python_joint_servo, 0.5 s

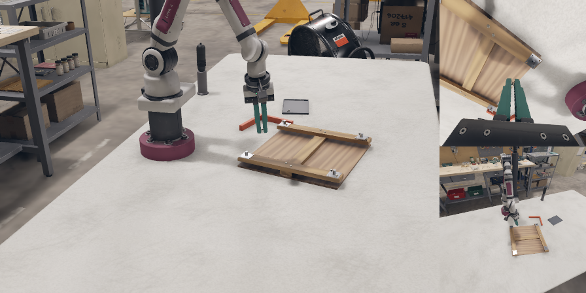R joints 10 20 129 12 40 -146, 303 -3 861, 3 21 -98, -96 -28 -9, 6. Camera 624 -1317 1419, -30 86 -41, 95 31 -4
arm.servo_j([0.179, 0.346, 2.247, 0.202, 0.695, -2.548])
arm.gripper.move(0.006)

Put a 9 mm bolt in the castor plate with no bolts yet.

arm.servo_j([0.525, 0.458, 2.216, 0.321, 0.825, -2.916])
arm.gripper.move(0.000)
